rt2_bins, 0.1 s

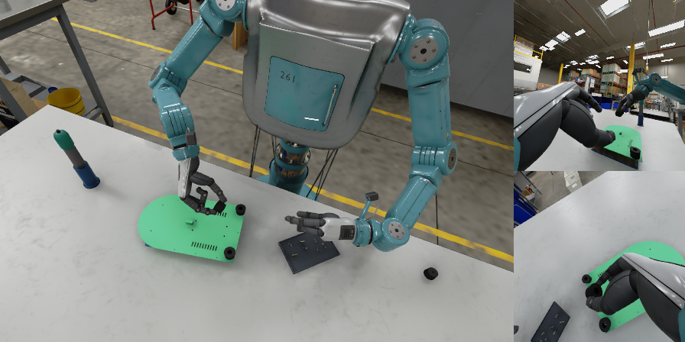R 478 -91 903, -1 87 -50, 73 -34 -60, 13, tips 15 27 124, 15 65 125, 7 45 62. L 433 103 909, -13 -92 -38, -75 34 -57, 28, tips 15 -17 124, 15 -77 125, 6 -44 74. Base. Camera 799 105 1490, -61 -19 -77, -37 92 7

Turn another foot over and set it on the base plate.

0 128 113 122 104 126 129 255 128 128 128 128 128 128 128 128 128 122 143 125 142 121 121 179 128 128 128 128 128 128 128 128 128 128 128 128
